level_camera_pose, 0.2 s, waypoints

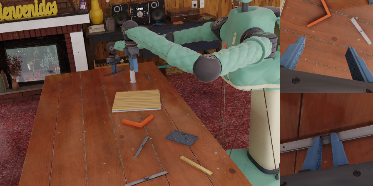R -287 873 2577, 0 100 0, -79 0 -61, 17. L -76 540 1623, 0 100 0, 27 -1 -96, 72. Camera 1659, -3 39 92, 100 8 0
R428718894500600500421500439017 L481635656500600500527499404072

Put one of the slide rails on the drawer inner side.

R429712893500600500421500438010 L481641651500600500548500412034
